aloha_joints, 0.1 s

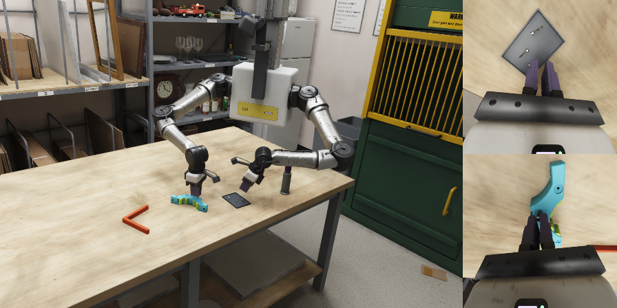R joints 70 26 -88 84 -106 81 -31, 559 -108 61, -1 1 -100, 100 -1 -1, 6. L joints 59 38 -83 112 71 -66 -19, 433 69 69, -1 -40 -92, -100 0 1, 11. Torso joints 311. Base. Camera 1819 459 834, -87 -29 -39, -34 94 7
[1.037, 0.661, -1.440, 1.957, 1.232, -1.150, -0.323, 0.11, 1.227, 0.450, -1.542, 1.462, -1.853, 1.415, -0.538, 0.07, 0.311, 0.000, 0.000, 0.000]

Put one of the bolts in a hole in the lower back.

[1.037, 0.662, -1.440, 1.957, 1.232, -1.150, -0.323, 0.11, 1.223, 0.446, -1.543, 1.453, -1.855, 1.411, -0.542, 0.00, 0.311, 0.000, 0.000, 0.000]
